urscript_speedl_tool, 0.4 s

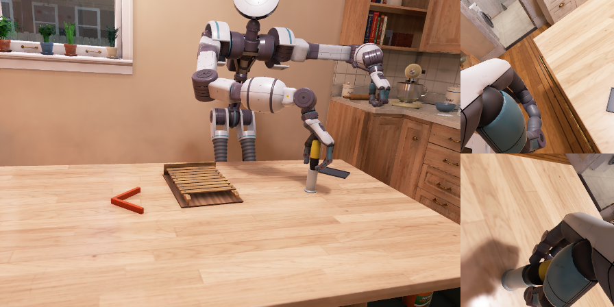R 361 420 1357, -21 98 1, 77 18 -61, 35, tips 22 31 153, 34 86 155, 9 86 155. L 718 234 1730, 0 100 0, -29 0 96, 0, tips 24 -50 133, 28 -64 135, 9 -54 88. Base. Camera 539, 2 29 96, 100 -8 0

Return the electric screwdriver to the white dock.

speedl(in_tool([0.000, 0.000, 0.000, 0.00, 0.00, 0.00]), a=5) # right
rq_move(159) # right
set_thumb([0.000, -0.016, 0.000]) # right
set_index([-0.002, 0.019, -0.002]) # right
set_middle([0.000, 0.017, 0.000]) # right
speedl(in_tool([0.000, 0.000, 0.000, 0.00, 0.00, 0.00]), a=5) # left
rq_move(255) # left
set_thumb([0.000, 0.000, 0.000]) # left
set_index([0.000, 0.000, 0.000]) # left
set_middle([0.000, 0.000, 0.000]) # left
set_base([0.000, 0.000, 0.000])
